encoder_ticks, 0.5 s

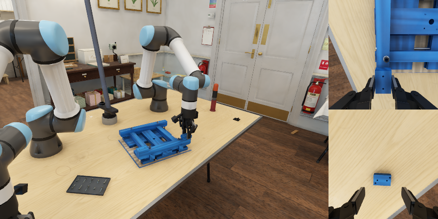R joints -41 20 109 129 90 4, 567 -676 77, 0 0 -100, 71 71 0, 76. L joints 19 21 103 124 90 93, 562 106 102, 0 1 -100, -96 27 0, 32. Camera 1106 -685 624, -62 69 -38, 73 68 4
1585,2277,3284,3517,3067,2097,76,2265,2286,3219,3457,3075,3111,32

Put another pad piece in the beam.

1584,2279,3285,3519,3067,2097,76,2264,2292,3224,3468,3075,3110,23
